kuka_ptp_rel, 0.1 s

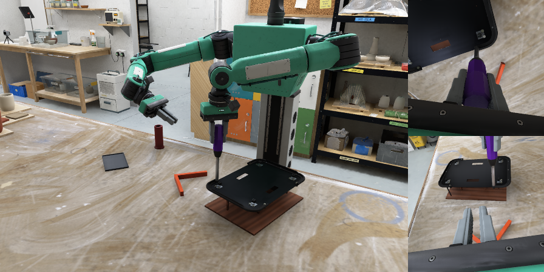R joints 67 55 -75 93 -44 55 -74, 609 -171 240, 0 89 -45, 100 0 0, 11. L joints 99 17 -106 76 -76 79 101, 668 50 237, -3 -3 -100, 71 -70 0, 29. Torso joints 652. Base. Camera 1539 510 650, -80 -47 -38, -51 86 1

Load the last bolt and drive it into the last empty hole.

L: GRIP(0.0)
